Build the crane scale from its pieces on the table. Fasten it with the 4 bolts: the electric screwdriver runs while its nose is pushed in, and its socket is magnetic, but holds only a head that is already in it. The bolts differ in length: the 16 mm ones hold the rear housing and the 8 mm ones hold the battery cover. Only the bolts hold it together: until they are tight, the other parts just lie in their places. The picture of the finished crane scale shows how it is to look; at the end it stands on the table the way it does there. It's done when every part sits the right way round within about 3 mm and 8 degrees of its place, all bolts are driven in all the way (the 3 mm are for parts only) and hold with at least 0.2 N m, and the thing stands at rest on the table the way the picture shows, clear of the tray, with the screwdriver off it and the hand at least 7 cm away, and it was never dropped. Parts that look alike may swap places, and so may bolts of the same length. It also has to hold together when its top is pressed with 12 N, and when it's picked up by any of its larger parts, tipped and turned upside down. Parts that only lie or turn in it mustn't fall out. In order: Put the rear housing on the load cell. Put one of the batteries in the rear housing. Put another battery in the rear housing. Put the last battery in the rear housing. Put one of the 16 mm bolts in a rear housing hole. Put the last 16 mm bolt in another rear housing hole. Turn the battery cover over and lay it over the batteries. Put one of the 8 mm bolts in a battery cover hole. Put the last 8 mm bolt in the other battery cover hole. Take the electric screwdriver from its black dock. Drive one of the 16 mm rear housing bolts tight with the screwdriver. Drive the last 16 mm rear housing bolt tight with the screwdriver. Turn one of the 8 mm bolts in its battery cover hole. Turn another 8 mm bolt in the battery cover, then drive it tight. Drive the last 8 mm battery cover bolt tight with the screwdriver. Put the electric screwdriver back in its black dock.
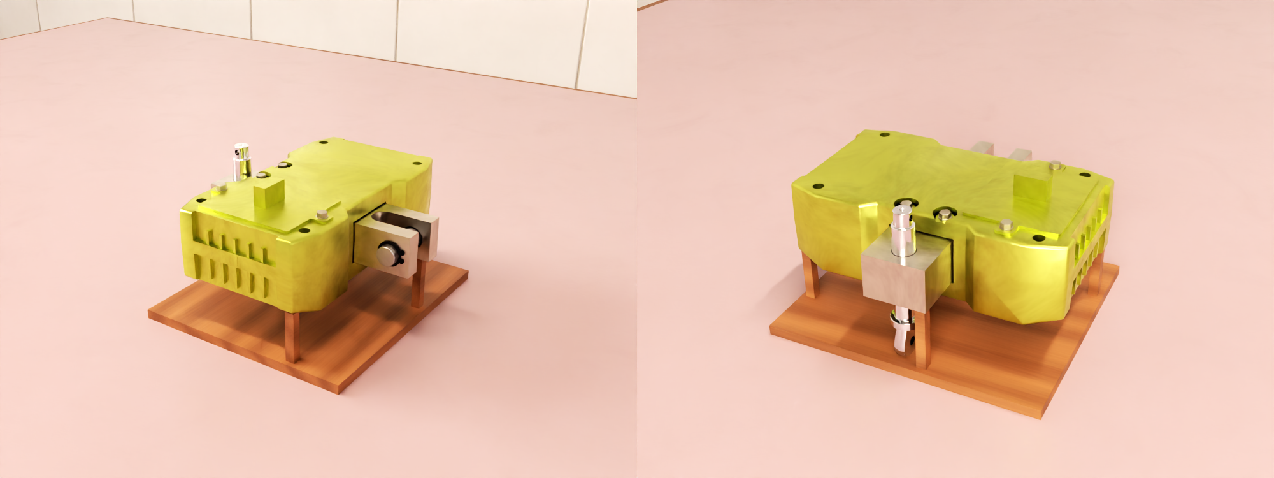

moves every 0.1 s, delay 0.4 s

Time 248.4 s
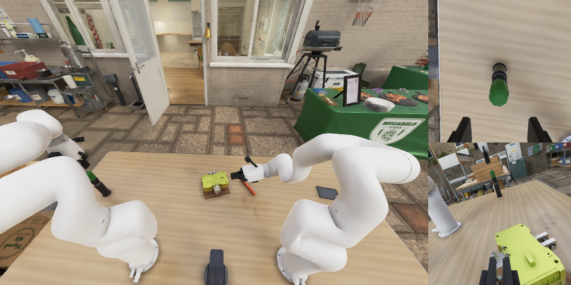C542 R524669366402520497502524597006e590571305 L335639359499600500600501507059e412565287

R501513501
R501507501
hold
hold
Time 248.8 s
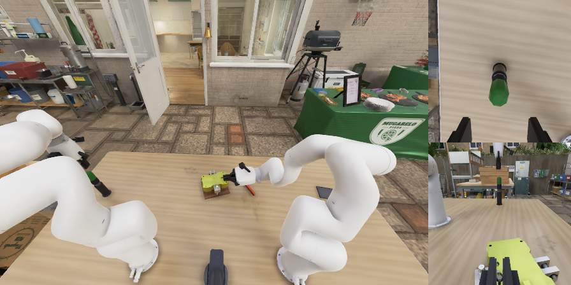C542 R515674366401512497497500600006e593576315 L335639359499600500600501507059e412565287

hold
hold
hold
hold
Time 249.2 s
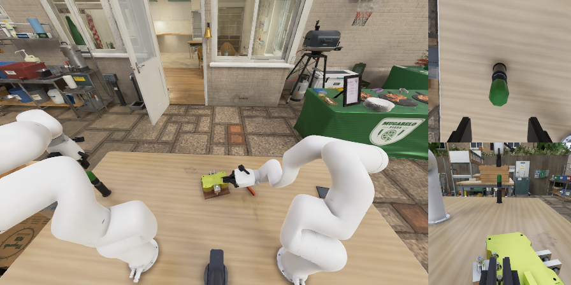C542 R515678366401512497497500600006e594578318 L335639359499600500600501507059e412565287

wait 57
R501502500
R501503501
R501504502
R501505501
R501505500
R501503501
hold
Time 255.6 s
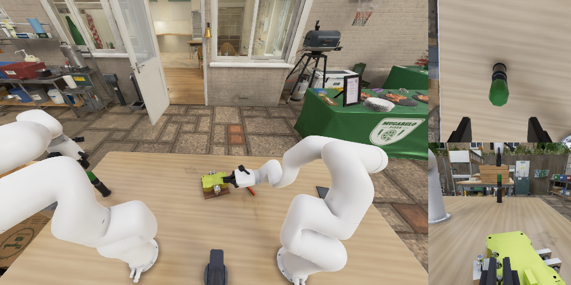C542 R515679366401512497497500600006e594579318 L335639359499600500600501507059e412565287

R500501501
R500502500
hold
R500500500
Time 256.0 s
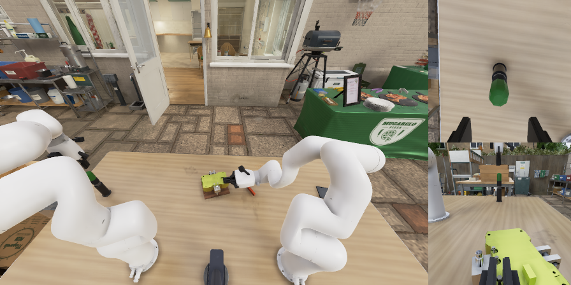C542 R515680366401512497497500600006e595580320 L335639359499600500600501507059e412565287

hold
hold
hold
hold
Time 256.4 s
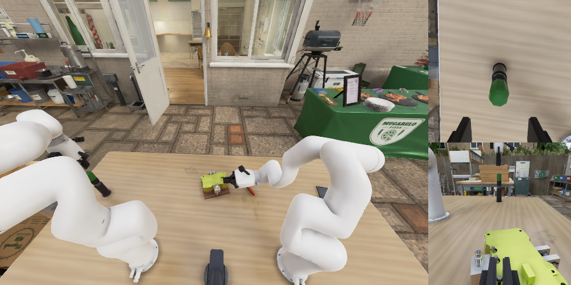C542 R515681367401512497497500600006e595580320 L335639359499600500600501507059e412565287

hold
hold
hold
hold
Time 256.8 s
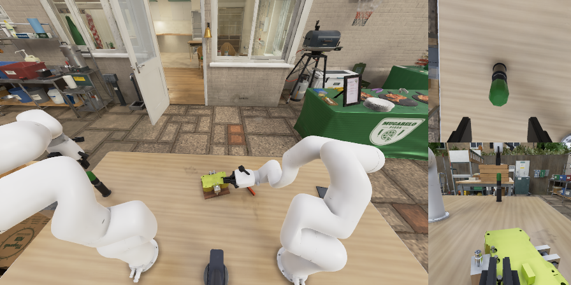C542 R515680367401512497497500600006e595580320 L335639359499600500600501507059e412565287

hold
hold
hold
hold
hold
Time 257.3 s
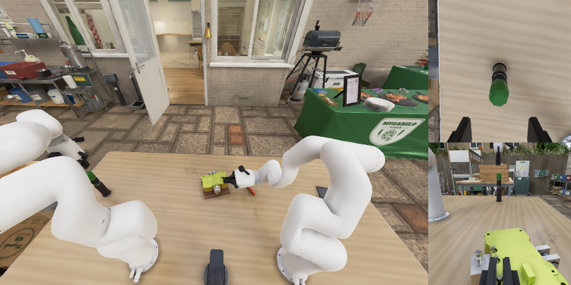C542 R515680367401512497497500600006e595580320 L335639359499600500600501507059e412565287

hold
hold
hold
hold
hold
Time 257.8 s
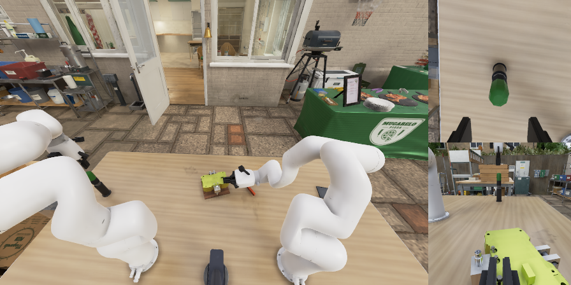C542 R515680367401512497497500600006e595580320 L335639359499600500600501507059e412565287

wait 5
R500499499
hold
hold
R499501500
hold
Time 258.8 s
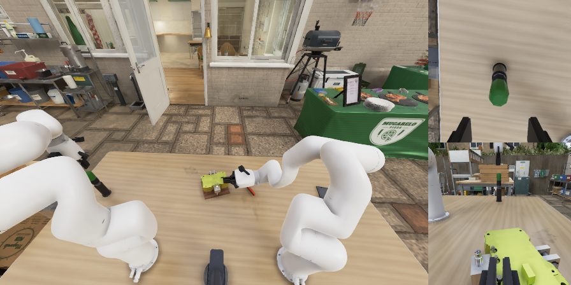C542 R515680367401512497497500600006e595580320 L335639359499600500600501507059e412565287

R500502499
R500502500
hold
R499501501
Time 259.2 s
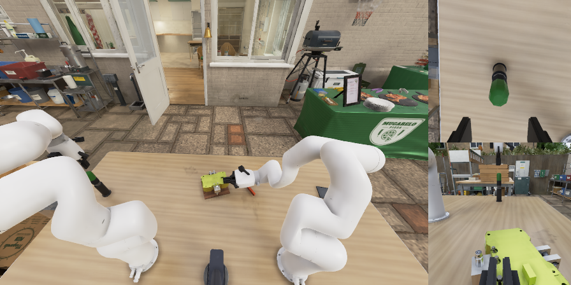C542 R515681366401512497497500600006e595580320 L335639359499600500600501507059e412565287

hold
R500501500
hold
hold
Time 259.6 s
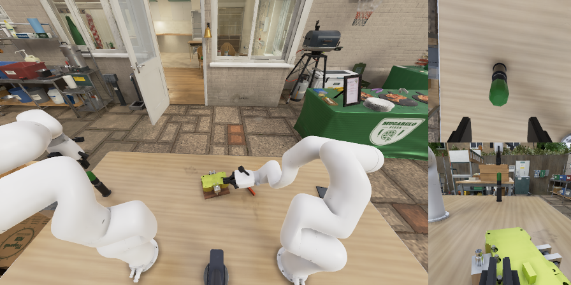C542 R515681366401512497497500600006e595580320 L335639359499600500600501507059e412565287

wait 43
R500500500500500500514
R500500500500500500508
hold
hold
hold
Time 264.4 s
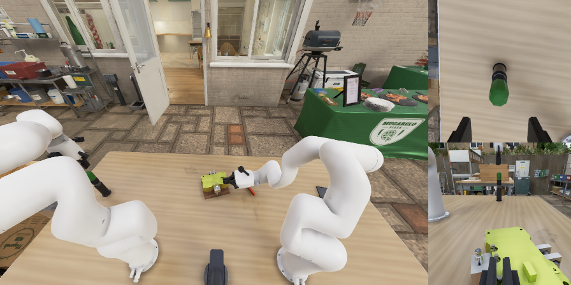C542 R515681366401512497497500600006e595580321 L335639359499600500600501507059e412565287

R500497500
R500494500
R499491500
R499489499
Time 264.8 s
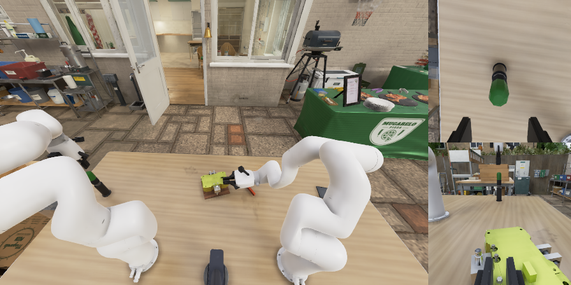C542 R515681366401512497497500600014e595580321 L335639359499600500600501507059e412565287

R500489500
R500492500
R500496500
hold
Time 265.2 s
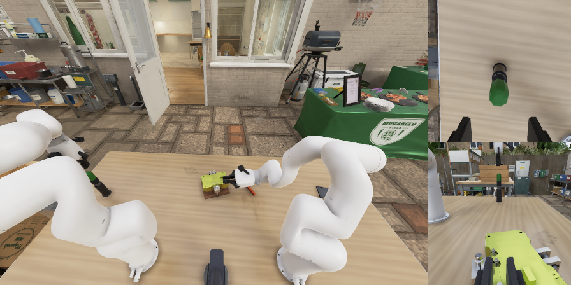C542 R515679366401513497497500600014e595579319 L335639359499600500600501507059e412565287

hold
hold
hold
hold
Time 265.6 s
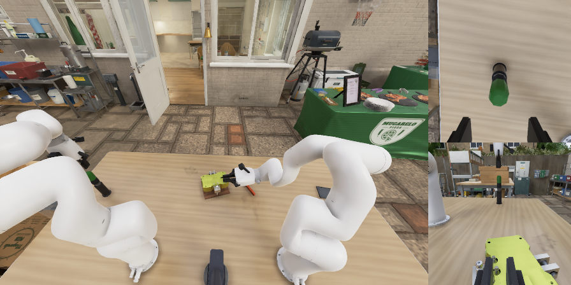C542 R515676366401513497497500600014e594577316 L335639359499600500600501507059e412565287

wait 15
R501498500499500500500
R503496500498500500497
R509495499493501498500
R516494498486502496500
R524494498479503493500
R531495497473505491500
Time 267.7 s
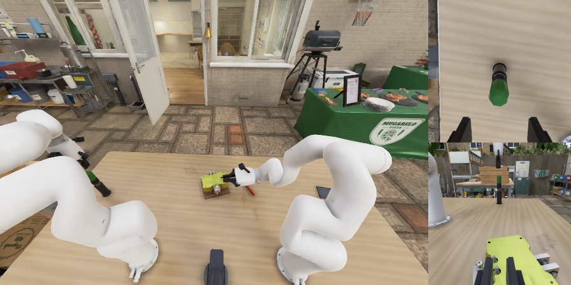C542 R515675366401512497497501600014e594577316 L335639359499600500600501507059e412565287

R535497497470506490500
R536498497468507490500
R536499496468508490500
R537500497468510490500
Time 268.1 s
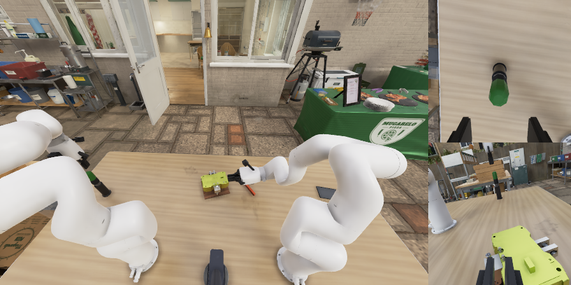C542 R523673365402520497502525597011e593573310 L335639359499600500600501507059e412565287

R536501496469510489500
R536501497469511489500
R537501497469512489500
R538502498470514489500
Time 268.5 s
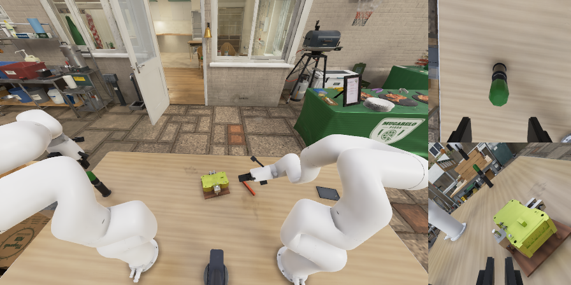C542 R539672364406533496520564574011e591569301 L335639359499600500600501507059e412565287

R538502498470515489500
R537502497470516489500
R535503496472516489500
R536503497473517488500
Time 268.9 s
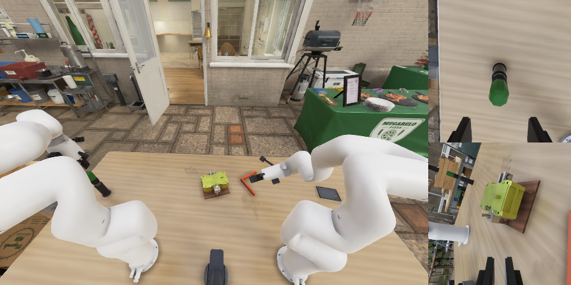C542 R554673362411546495541585533011e591568295 L335639359499600500600501507059e412565287

R537503497473518488500
R538503498474519488500
R537504498475520488500
R537505497475521488500
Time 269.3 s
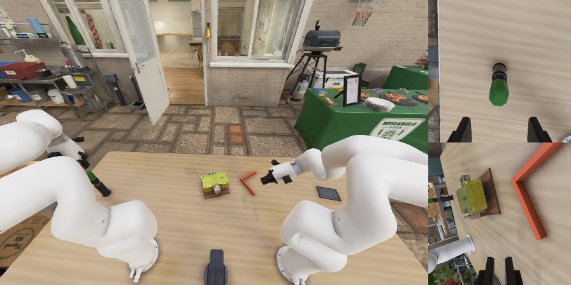C542 R570674361418557494558580484011e591567292 L335639359499600500600501507059e412565287

R536505497476522488500
R539504497476523487500
R539503498477524487500
R538503497478524487500
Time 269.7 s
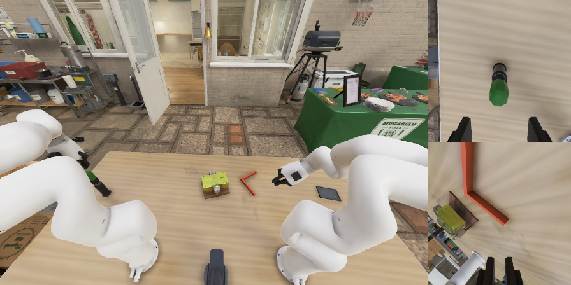C542 R586676360427568492558555440011e592567291 L335639359499600500600501507059e412565287

R536503497480525488500
R537504497481526487500
R537505497481526487500
R536504498482526487500
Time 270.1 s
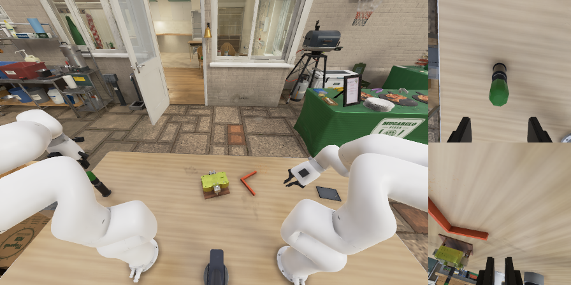C542 R603677359438578490538519410011e594567292 L335639359499600500600501507059e412565287

R537504498483528487500
R536506496484528487500
R538507496485528486500
R539505496486529486500
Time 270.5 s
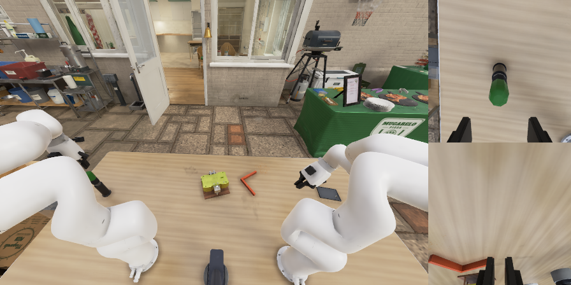C542 R619679357449585489501488401011e596568293 L335639359499600500600501507059e412565287

R538505496487530486500
R538506495489530486500
R538507496490530485500
R537508496490531485500
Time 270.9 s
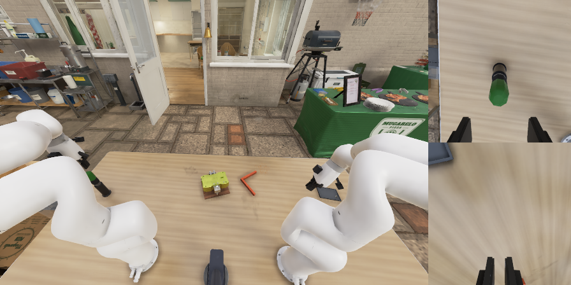C542 R635681356462591487458470415011e598569295 L335639359499600500600501507059e412565287

R537508498492531485500
R537508497493531486500
R538508497494532486500
R536509498495531486500e510506508
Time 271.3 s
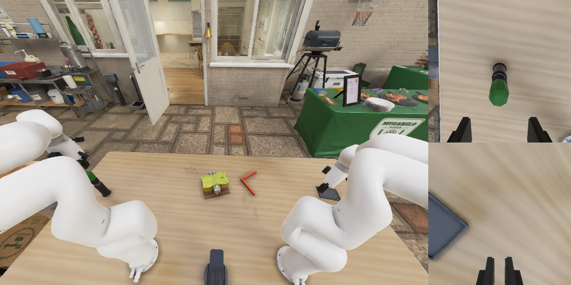C542 R651684354475596486420471448011e601570298 L335639359499600500600501507059e412565287

R535511497497530486500
R531511498498526487500
R525512499499521489500
R516513499499514493500
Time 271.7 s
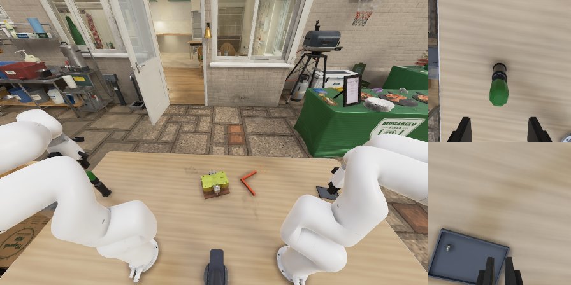C542 R667688352488598484401487493011e604572302 L335639359499600500600501507059e412565287

R508512500500507496500
R503509500
hold
R500502499
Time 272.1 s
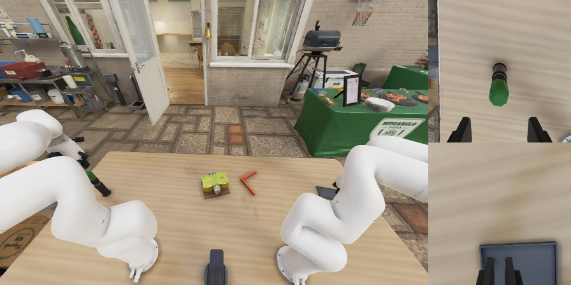C542 R680693351499599483404504529011e608576307 L335639359499600500600501507059e412565287

hold
hold
hold
hold
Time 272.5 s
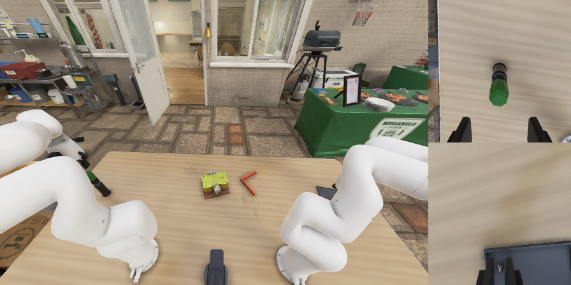C542 R681696351501599483406506533011e610577309 L335639359499600500600501507059e412565287

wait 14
R500501500
R500503500
R500504500
R499505500
R499505500
R499506500
R500506500
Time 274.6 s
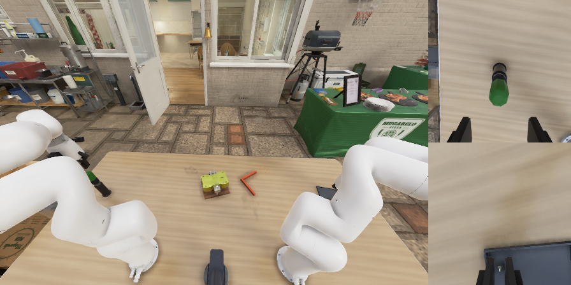C542 R681696351501599483406506533011e610577309 L335639359499600500600501507059e412565287

R500506500
R500505500
R500505500
R500506500
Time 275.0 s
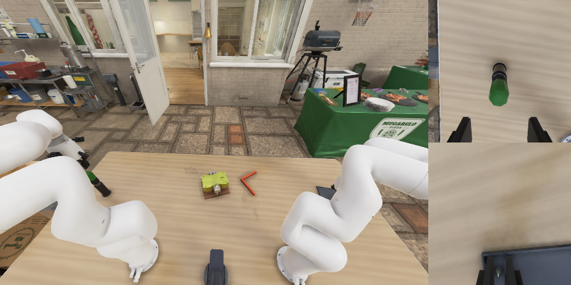C542 R681699351501599483406506532011e610578310 L335639359499600500600501507059e412565287

R500505499
R500500500
hold
hold
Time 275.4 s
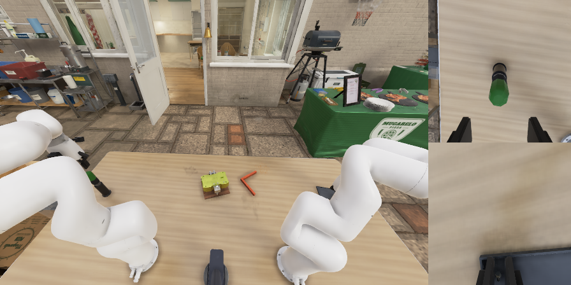C542 R681701351501599483406506532011e611579311 L335639359499600500600501507059e412565287

hold
hold
hold
hold
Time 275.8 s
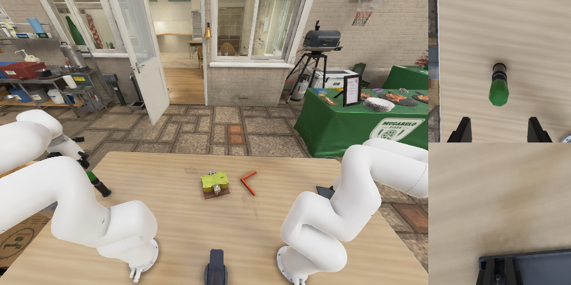C542 R681702351501599483406506533011e611579311 L335639359499600500600501507059e412565287

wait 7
R500500500500500500489
hold
hold
hold
hold
hold
hold
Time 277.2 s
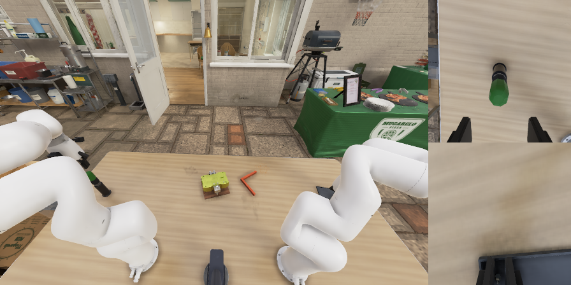C542 R681701351501599483406506532010e611579311 L335639359499600500600501507059e412565287

hold
hold
hold
hold
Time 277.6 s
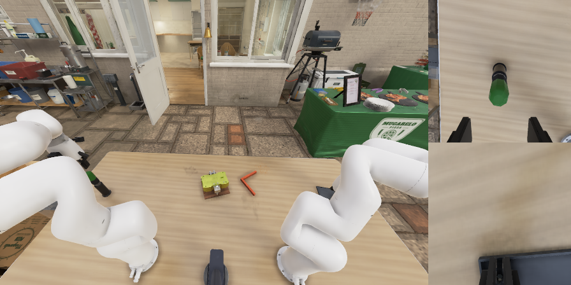C542 R681702351501599483406506532006e611579311 L335639359499600500600501507059e412565287

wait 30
R500498500
R500495500
R497489500500498501500
R491485501500494503500
R483483504501487506500
R475483505501480509500
R469484506502474512500
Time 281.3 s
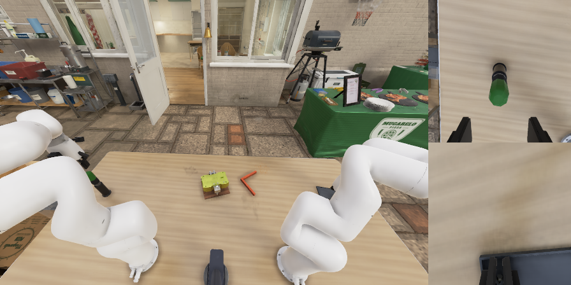C542 R681700351501599483406506532006e611579311 L335639359499600500600501507059e412565287

R464486507503470514500
R461489507504469514500
R460489507506468515500
R461489507507469515500
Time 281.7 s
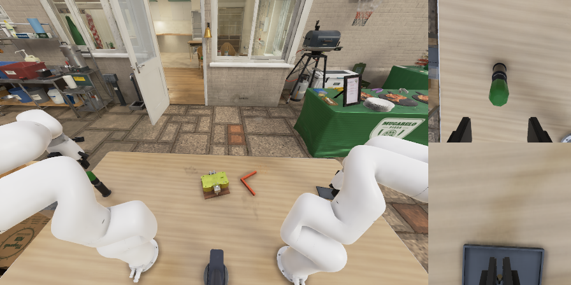C542 R672693353494599484401496509006e608575306 L335639359499600500600501507059e412565287

R462489507508469515500
R462490508509469514500
R463492507510469514500
R461494507511469515500
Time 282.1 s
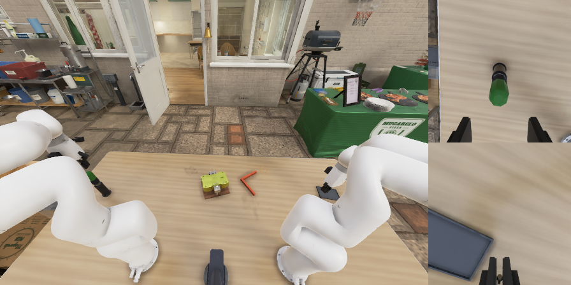C542 R656688356481597486410477464006e604572301 L335639359499600500600501507059e412565287

R462494508512471514500
R461494507513471514500
R461494507515471513500
R461494507516472513500
